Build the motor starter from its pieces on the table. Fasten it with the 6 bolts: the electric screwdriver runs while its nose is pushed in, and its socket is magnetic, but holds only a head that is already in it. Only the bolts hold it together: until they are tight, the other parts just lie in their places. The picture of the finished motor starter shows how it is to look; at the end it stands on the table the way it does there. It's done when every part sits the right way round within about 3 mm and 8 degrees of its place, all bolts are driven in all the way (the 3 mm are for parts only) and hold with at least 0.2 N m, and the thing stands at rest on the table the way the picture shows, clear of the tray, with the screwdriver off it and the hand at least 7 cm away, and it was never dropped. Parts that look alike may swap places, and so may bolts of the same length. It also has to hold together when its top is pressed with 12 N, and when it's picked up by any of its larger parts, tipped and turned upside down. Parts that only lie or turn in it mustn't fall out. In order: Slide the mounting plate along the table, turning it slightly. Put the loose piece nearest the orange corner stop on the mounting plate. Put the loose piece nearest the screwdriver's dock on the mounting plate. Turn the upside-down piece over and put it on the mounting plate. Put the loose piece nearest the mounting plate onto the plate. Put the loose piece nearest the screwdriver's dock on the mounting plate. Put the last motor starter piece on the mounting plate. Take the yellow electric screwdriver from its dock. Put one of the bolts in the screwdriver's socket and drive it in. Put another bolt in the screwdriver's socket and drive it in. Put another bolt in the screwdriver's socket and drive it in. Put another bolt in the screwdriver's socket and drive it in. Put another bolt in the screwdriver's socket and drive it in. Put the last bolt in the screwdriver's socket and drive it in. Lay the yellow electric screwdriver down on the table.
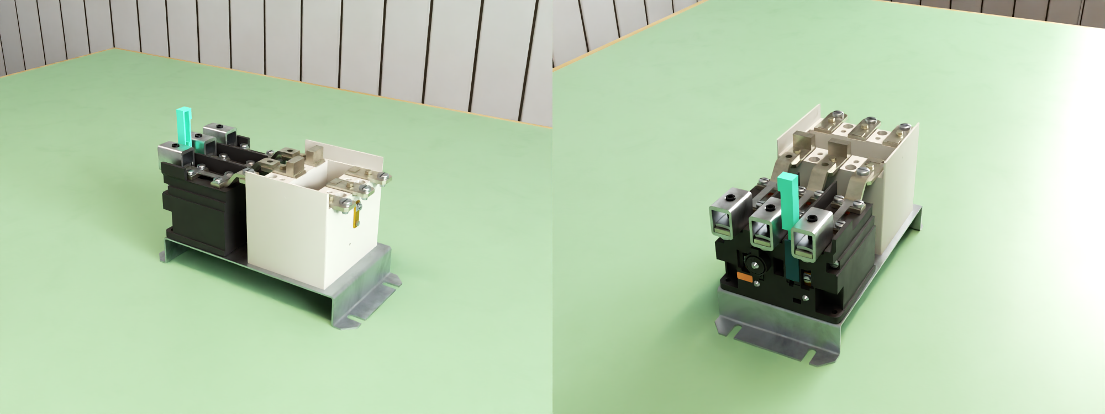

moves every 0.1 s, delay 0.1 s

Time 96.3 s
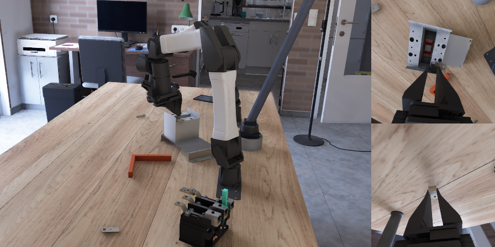C520 R470633689479597510454499411017 L496607572516597517556505417021

R487457464500474504500 L502475497505500503500
R484467447499465501500 L492480494502500503500
R485483434498458496500 L477490491498499504500
R489491430497456493500 L459501486497497506500
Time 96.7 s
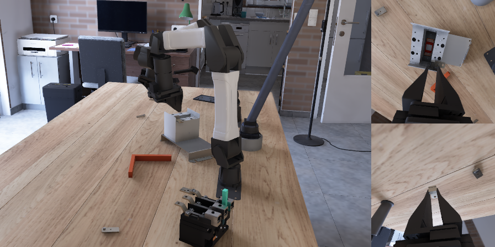C520 R465625678475597505477499403017 L495602571512597520556510418021

R493490430498455494500 L443513480495495507500
R496489431499455494500 L436526472493494505500
R501486432499455496500 L435530465493495504500
R503483432499455497500 L438528459493496505500
